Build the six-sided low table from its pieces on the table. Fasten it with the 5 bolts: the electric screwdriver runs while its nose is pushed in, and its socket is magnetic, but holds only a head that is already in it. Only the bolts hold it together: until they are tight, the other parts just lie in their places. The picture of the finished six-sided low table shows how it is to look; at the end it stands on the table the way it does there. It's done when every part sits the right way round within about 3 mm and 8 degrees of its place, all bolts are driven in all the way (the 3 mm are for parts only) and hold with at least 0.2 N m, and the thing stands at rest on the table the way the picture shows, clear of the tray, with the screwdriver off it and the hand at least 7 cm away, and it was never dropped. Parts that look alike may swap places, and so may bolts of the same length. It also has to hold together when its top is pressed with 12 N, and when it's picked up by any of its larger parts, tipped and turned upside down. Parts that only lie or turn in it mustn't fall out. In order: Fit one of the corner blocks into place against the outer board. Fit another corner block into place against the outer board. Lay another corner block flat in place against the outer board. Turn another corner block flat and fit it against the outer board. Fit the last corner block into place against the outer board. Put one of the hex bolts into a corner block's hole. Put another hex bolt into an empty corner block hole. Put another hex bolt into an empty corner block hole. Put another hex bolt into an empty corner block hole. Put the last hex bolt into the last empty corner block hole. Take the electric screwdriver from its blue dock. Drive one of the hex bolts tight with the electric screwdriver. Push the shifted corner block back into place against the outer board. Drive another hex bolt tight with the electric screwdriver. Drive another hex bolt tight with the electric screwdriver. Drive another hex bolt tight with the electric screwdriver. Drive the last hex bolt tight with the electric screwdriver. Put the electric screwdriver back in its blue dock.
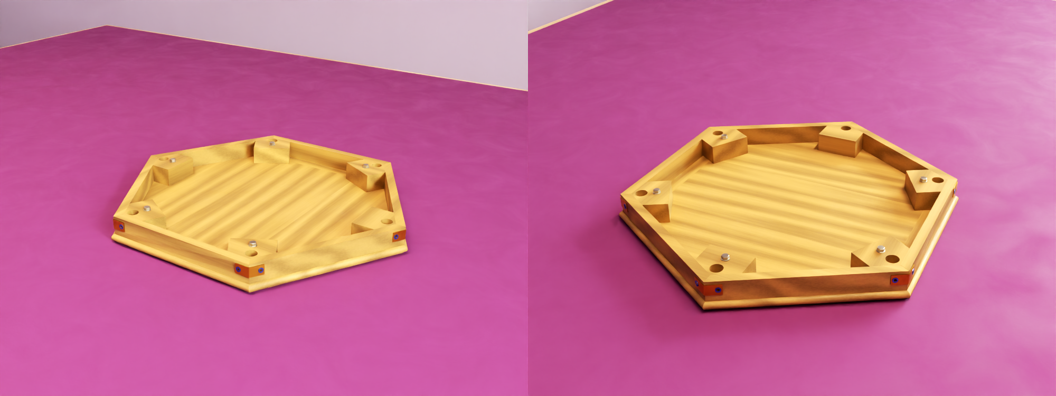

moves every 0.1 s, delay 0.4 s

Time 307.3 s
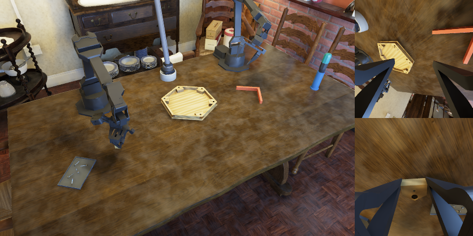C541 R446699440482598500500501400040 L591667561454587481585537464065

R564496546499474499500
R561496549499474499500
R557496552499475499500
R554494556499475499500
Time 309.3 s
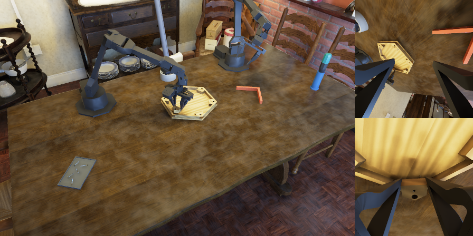C541 R503703502489598485584501446040 L591667561454587481585537464065

hold
hold
hold
hold
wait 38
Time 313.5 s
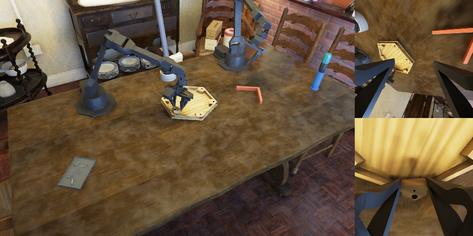C541 R503704502488598485584502446040 L591667561454587481585537464065

R502499500
R501504500
R500508499
R498511499
R498511498
R498508497
R499505496
R500503496
R500502497
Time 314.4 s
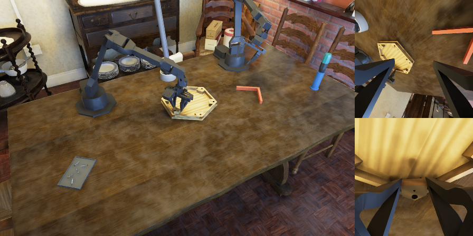C541 R503706502489598485584501446040 L591667561454587481585537464065

hold
R500501498
hold
hold
